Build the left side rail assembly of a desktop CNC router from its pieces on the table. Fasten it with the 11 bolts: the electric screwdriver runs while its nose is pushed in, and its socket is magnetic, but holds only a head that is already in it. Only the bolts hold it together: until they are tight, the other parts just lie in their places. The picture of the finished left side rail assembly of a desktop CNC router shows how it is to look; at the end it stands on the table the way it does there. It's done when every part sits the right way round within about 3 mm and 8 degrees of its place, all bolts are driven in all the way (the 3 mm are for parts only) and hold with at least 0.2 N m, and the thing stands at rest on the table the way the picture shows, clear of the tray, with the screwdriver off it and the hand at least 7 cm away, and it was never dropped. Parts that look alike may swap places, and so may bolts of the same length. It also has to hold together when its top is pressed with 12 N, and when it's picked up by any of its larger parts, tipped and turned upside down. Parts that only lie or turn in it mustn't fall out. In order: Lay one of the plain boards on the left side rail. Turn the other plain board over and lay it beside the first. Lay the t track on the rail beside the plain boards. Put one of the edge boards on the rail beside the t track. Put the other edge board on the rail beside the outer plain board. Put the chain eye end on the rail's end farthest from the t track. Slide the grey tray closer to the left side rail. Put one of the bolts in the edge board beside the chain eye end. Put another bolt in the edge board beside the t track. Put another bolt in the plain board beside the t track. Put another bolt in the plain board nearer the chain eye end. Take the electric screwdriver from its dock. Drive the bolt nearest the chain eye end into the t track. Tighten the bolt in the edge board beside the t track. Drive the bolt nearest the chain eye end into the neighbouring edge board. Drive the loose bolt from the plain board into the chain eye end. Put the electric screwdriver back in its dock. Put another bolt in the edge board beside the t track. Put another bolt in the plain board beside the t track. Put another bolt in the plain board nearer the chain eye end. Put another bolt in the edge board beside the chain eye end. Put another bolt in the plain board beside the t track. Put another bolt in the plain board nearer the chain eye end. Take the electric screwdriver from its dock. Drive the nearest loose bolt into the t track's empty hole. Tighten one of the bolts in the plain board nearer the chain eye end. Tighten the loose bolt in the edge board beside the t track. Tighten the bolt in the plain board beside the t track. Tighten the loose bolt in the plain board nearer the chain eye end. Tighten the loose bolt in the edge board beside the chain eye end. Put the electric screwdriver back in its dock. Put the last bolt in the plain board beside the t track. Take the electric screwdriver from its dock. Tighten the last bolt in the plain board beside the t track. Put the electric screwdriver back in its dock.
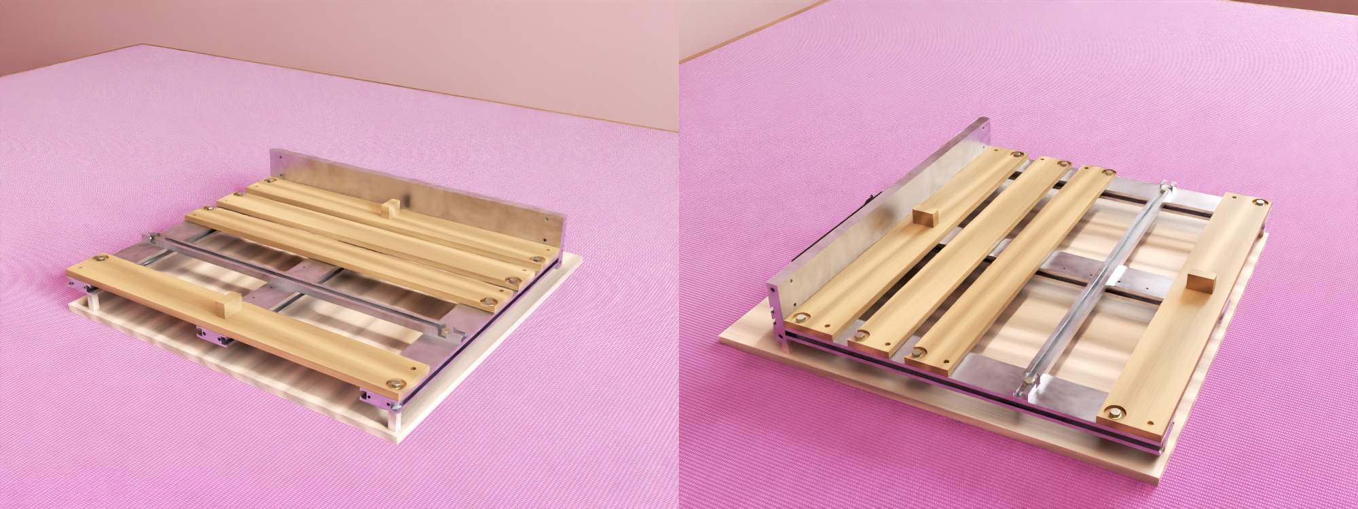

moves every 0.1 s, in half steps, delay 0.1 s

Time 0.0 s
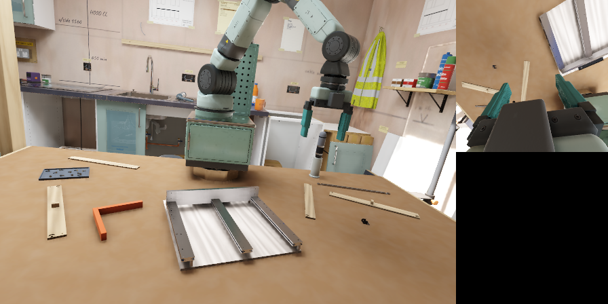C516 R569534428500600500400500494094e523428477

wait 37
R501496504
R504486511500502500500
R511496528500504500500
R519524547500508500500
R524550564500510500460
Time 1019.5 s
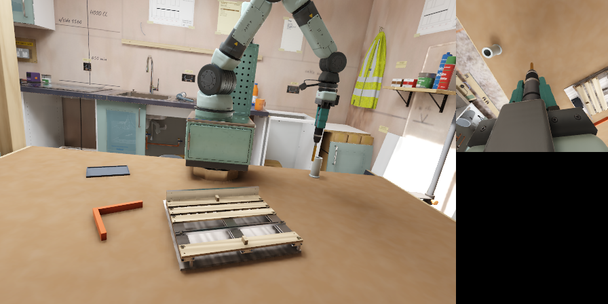C516 R592537501500600499492499400031e530425494

R552492595
R552494595
R551502591
R542520577
R534542563
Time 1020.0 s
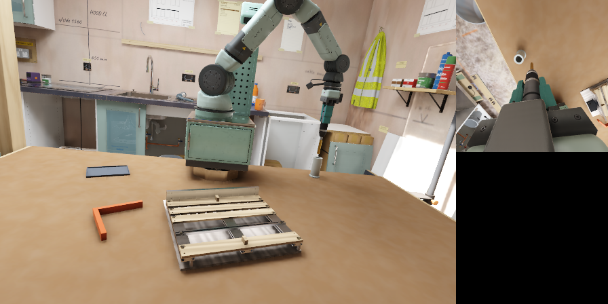C516 R606536526500600499492499400031e543431503

R516568533
R504580511
R500574500
R500560500e530532497
R499542498
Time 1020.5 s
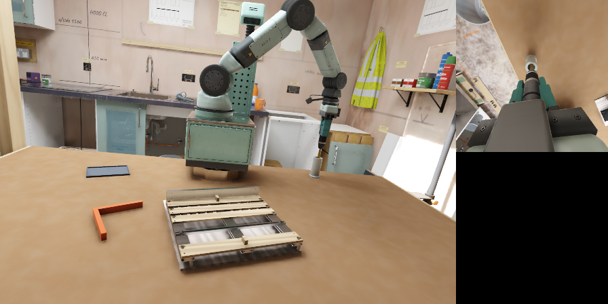C516 R611553535500600499492499400031e555441508

R500526500
R500512500
hold
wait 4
R499498502
R497498505
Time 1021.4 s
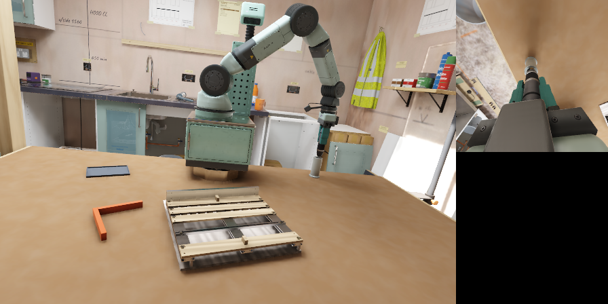C516 R611560535500600500492500400031e558445507

hold
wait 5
R500500500
R500502500
hold
R500500500
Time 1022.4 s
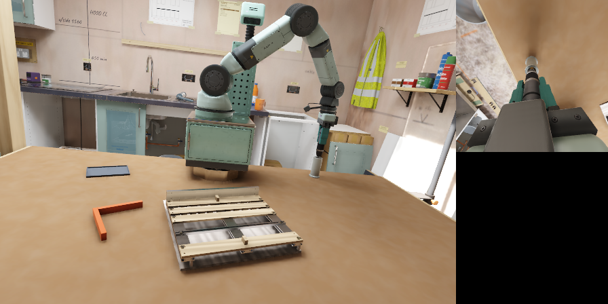C516 R610560535500600500492500400031e558445508

R500502500
hold
R500500500
R500500500
R500502500
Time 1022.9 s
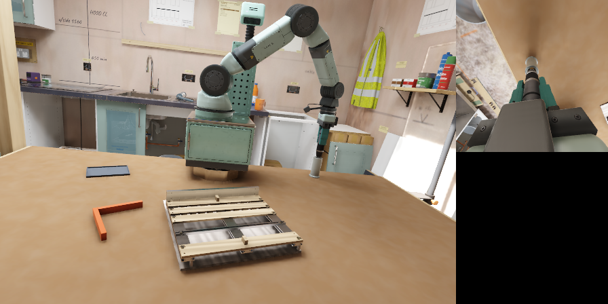C516 R610561535500600500492500400031e558445508

hold
R500500500
R500502500
hold
hold
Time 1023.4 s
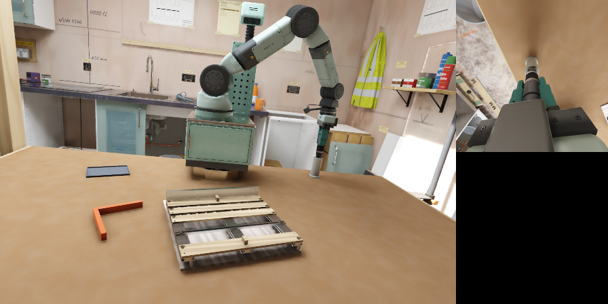C516 R610562535500600500492500400031e559446508

R500500500
R500502500
hold
R500500500
R500500500
R500502500
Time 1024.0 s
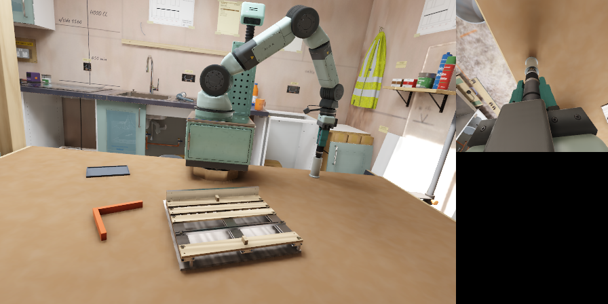C516 R610563535500600500492500400031e559446508

hold
hold
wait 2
Re498494520
hold
R500500500
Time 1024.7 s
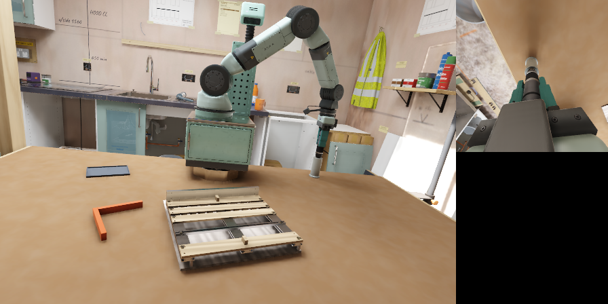C516 R610563535500600500492500400031e559446510

R499502498
hold
R500502500
hold
R500500500
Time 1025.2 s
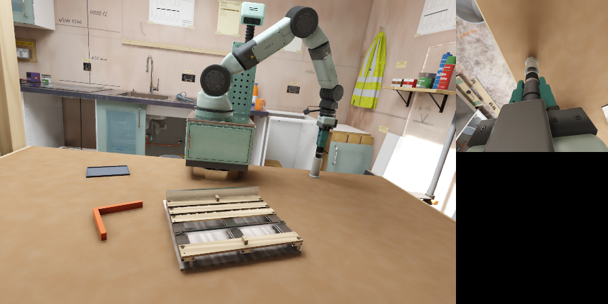C516 R610564535500600500492500400031e559446511

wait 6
R500500500
R500502500
R500502500
hold
R500500500
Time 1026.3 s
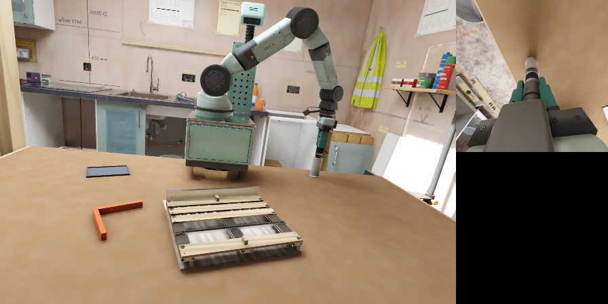C516 R610564535500600500492500400031e560446511

hold
hold
hold
Re500500508
R500502500500500500524
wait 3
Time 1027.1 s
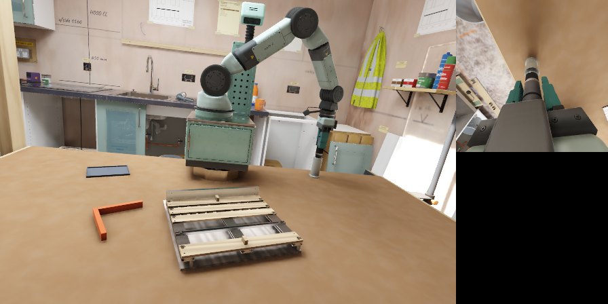C516 R610565535500600500492500400047e560446512

hold
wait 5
R500498500
R500488500
R500472500
R500454500
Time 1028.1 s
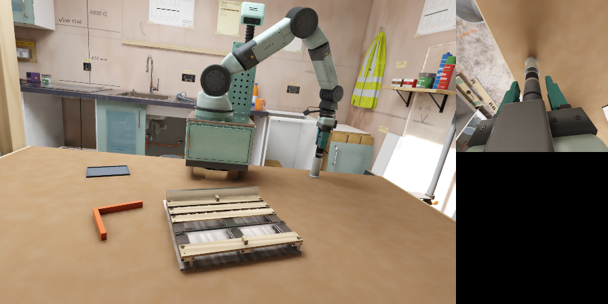C516 R610564535500600500492500400055e559446512

R500440500
R500430500
R500426500
R501436502
R502448499
